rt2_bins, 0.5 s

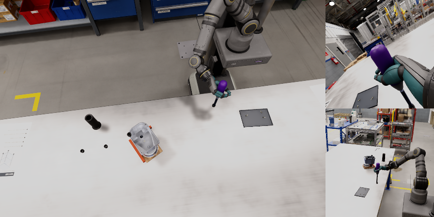R 468 -201 150, 40 88 -24, 91 -42 -3, 0, tips 13 38 103, 18 51 104, 3 41 104. Base. Camera 885 -523 870, -46 1 -89, 10 99 -4

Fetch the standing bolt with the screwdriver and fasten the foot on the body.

0 136 123 126 128 127 63 255 128 128 128 128 128 128 128 128 128 128 128 128
